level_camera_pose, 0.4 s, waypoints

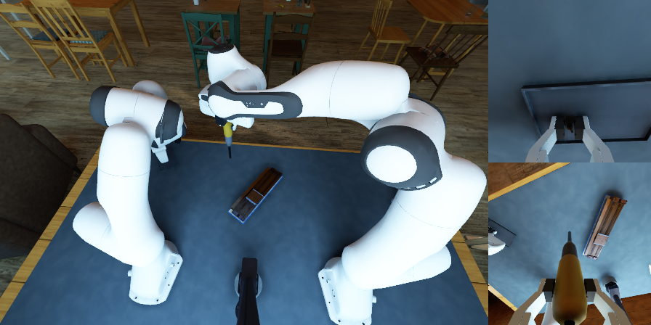R -62 552 577, 0 100 0, 91 0 -42, 34. L -436 888 708, 0 100 0, 39 0 -92, 11. Camera 904, 0 81 59, 100 0 0
R485638394500600500591500458034 L391722427500600500539500408011

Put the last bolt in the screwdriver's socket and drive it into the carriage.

R485638394500600500591500458000 L389719426500600500547500412011
